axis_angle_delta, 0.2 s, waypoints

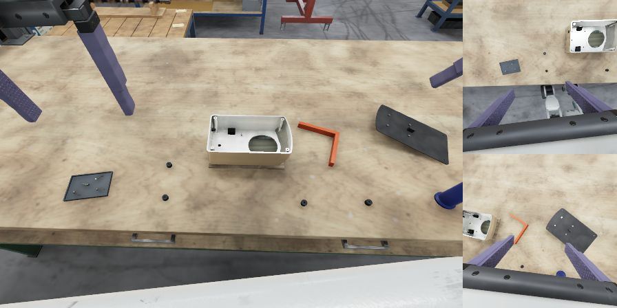R 465 -523 1023, 34 20 -92, -4 -97 -22, 128. L 394 195 1084, 1 -1 -100, 0 -100 1, 128. Base. Head -5 55. Camera 142 -7 1294, 58 -5 -82, -9 -100 0

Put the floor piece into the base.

right position: 1.6 -1.0 0.8; rotation: -0.02 0.27 -0.96 11.4
left position: 0.0 0.0 0.2; rotation: -0.70 -0.68 -0.20 0.1
base: 0.0 0.0 0.0
